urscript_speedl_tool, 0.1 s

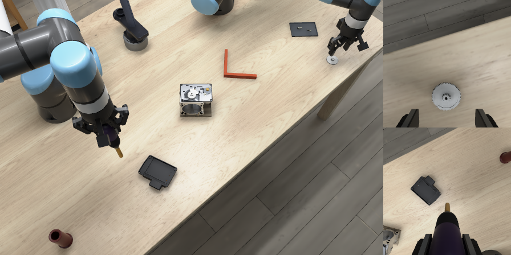R -214 790 399, 1 100 1, -96 2 -28, 35. L 587 1086 908, 0 100 -1, -91 0 -41, 63. Camera 1163, 0 89 46, 100 0 0

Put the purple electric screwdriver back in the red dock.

speedl(in_tool([0.116, 0.179, 0.020, 0.00, 0.00, 0.00]), a=5) # right
rq_move(187) # right
speedl(in_tool([0.000, 0.000, 0.000, 0.00, 0.00, 0.00]), a=5) # left
rq_move(65) # left
